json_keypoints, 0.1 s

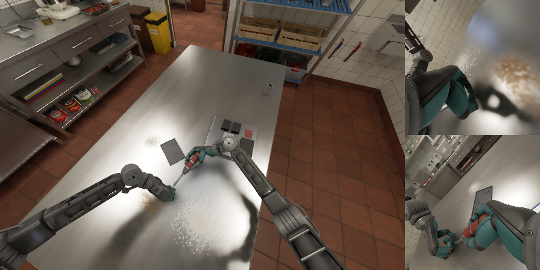R 448 64 840, -72 60 -34, 69 63 -36, 27, tips 16 24 124, 24 65 125, 7 66 126, -10 43 55. L 339 162 762, 25 -24 -94, 66 75 -2, 0, tips 18 -39 104, 19 -55 105, 7 -43 70, -10 -40 62. Base. Head 1 58. Camera 228 1 1477, 52 1 -85, 1 -100 0
{"right": {"points": [535.1, -7.7, 881.3, 432.1, 49.6, 848.9, 464.4, 79.0, 831.8], "thumb": [15.6, 23.7, 124.0], "index": [24.2, 64.9, 125.4], "middle": [6.6, 66.3, 125.9], "ring": [-10.5, 43.1, 55.4]}, "left": {"points": [309.2, 190.7, 875.0, 345.2, 169.8, 762.0, 332.1, 154.8, 762.4], "thumb": [18.4, -38.8, 103.5], "index": [19.2, -55.0, 105.0], "middle": [6.6, -43.5, 70.4], "ring": [-10.0, -40.4, 62.3]}, "base": [0.0, 0.0, 0.000], "head": [0.012, 1.020]}

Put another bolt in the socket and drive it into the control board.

{"right": {"points": [554.1, -37.3, 925.2, 461.0, 23.1, 876.8, 484.6, 41.6, 865.2], "thumb": [19.1, 54.7, 113.0], "index": [21.8, 49.3, 120.2], "middle": [5.9, 51.1, 119.7], "ring": [-10.6, 42.2, 55.8]}, "left": {"points": [312.8, 191.4, 898.2, 349.4, 172.2, 785.0, 335.9, 155.6, 785.5], "thumb": [17.3, -34.3, 106.6], "index": [18.1, -59.5, 108.1], "middle": [6.6, -43.0, 72.8], "ring": [-10.0, -40.4, 65.7]}, "base": [0.1, 0.0, 0.000], "head": [0.013, 1.020]}
